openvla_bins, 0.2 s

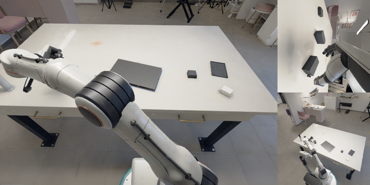R -400 -144 763, 50 4 87, -72 -53 44, 115, tips 21 -2 177, 34 135 178, 9 134 178, -14 57 94, -31 56 84. Base. Head 0 50. Camera 592, 0 -64 -77

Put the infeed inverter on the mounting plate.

130 132 135 134 132 125 216 128 128 128 128 128 128 128 128 128 128 128 128 128 128 128 128 128 128 128 128
